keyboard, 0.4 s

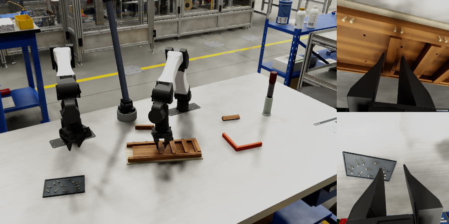R -348 766 1119, 12 98 -14, 78 0 63, 36. L -11 840 1241, 4 97 -23, 99 0 15, 29. Camera 873, 1 48 88, 100 -2 0

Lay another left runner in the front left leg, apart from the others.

L> a1 r1 s2 z3
